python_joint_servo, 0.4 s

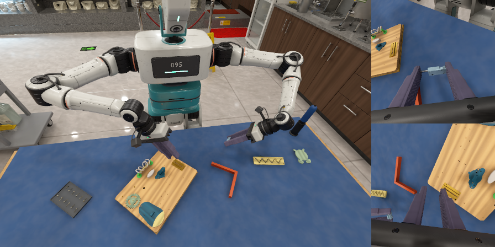R joints 96 47 -99 120 -91 55 99, 432 -57 170, 18 46 -87, -39 -78 -50, 28. L joints 93 71 -115 102 -45 67 -125, 351 230 106, -25 -67 -70, -73 60 -32, 52. Torso joints 339. Base. Camera 804 -82 768, -67 13 -73, 17 99 2
right.servo_j([1.673, 0.821, -1.720, 2.089, -1.586, 0.953, 1.727])
right.gripper.move(0.028)
left.servo_j([1.627, 1.246, -2.014, 1.781, -0.777, 1.171, -2.189])
left.gripper.move(0.052)
torso.move(0.339)
base.move(0.000, 0.000, 0.000)

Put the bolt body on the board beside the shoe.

right.servo_j([1.596, 0.872, -1.647, 2.135, -1.624, 0.722, 1.571])
left.servo_j([1.456, 0.978, -1.946, 1.511, -0.339, 1.198, -2.225])
left.gripper.move(0.042)
torso.move(0.343)
